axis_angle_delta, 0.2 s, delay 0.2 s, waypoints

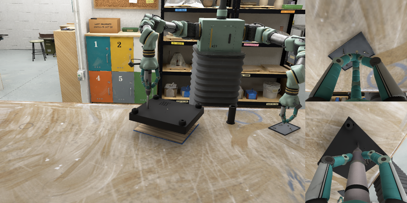R 585 -446 233, 2 1 -100, -97 26 -1, 23, tips 0 -18 144, 21 11 146, -14 8 145. L 588 269 60, 1 0 -100, 51 -86 0, 0, tips 0 4 146, 4 -1 146, -5 -4 146. Base. Camera 1805 -383 641, -93 -3 -38, -4 100 1

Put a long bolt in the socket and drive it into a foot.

right position: -0.1 -0.4 2.3; rotation: 0.98 0.18 0.06 0.8; gripper: 2.2; thumb: 0.0 2.9 -1.8; index: -4.2 -2.2 -3.2; middle: 3.5 -2.0 -3.1
left position: 0.2 -0.1 -0.1; rotation: -0.43 0.68 -0.59 0.5; gripper: 5.1; thumb: 0.0 -3.1 -2.4; index: -3.6 2.0 -3.8; middle: 3.8 2.2 -3.9
base: 0.0 0.0 0.0
